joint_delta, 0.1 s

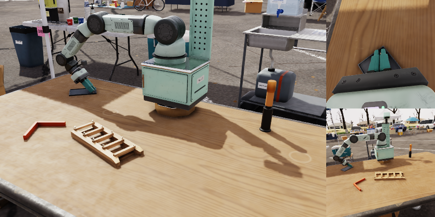R joints 81 82 -3 53 -3 85 -7, 44 -505 21, -17 64 -75, 96 26 0, 6. Camera 1232 675 616, -78 -47 -40, -52 86 0

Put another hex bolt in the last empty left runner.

R494467500543498486496494
